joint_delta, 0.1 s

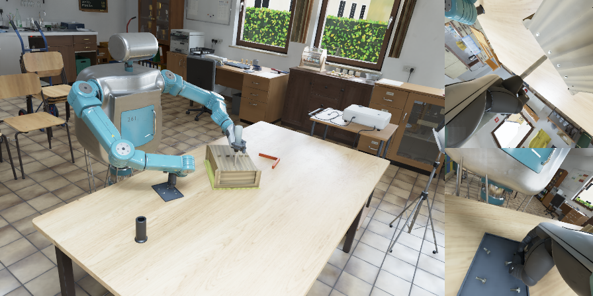R joints 59 4 -77 63 94 -89 -82, 345 11 2, -21 -14 -97, -76 64 7, 3, tips 17 34 107, 18 60 108, 6 43 74. L joints 59 55 -61 114 17 -46 -37, 617 254 227, 88 40 -28, -31 90 31, 0, tips 37 -65 102, 20 -34 72, 5 -34 71. Torso joints 290. Base. Camera 1308 -997 841, -51 76 -40, 80 59 10

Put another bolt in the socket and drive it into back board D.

R499497500493499501495499t500500500i500500501m500500499 L503501500501507498498500t498495498i502491482m500492483 B500500500
